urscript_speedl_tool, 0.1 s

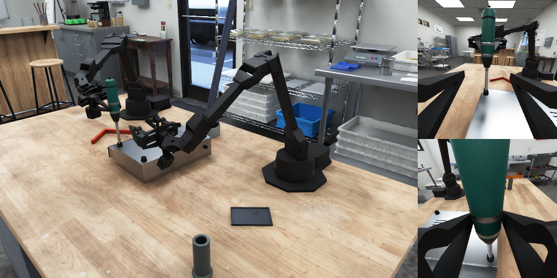R -336 362 1068, 74 32 -59, -63 1 -78, 37. L -235 396 985, -77 -7 63, 64 1 77, 66. Camera 587, -1 41 91, 100 2 0

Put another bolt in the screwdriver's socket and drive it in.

speedl(in_tool([-0.025, -0.010, 0.005, 0.01, 0.01, -0.02]), a=5) # right
rq_move(151) # right
speedl(in_tool([0.000, 0.000, 0.000, 0.00, 0.00, 0.00]), a=5) # left
rq_move(0) # left
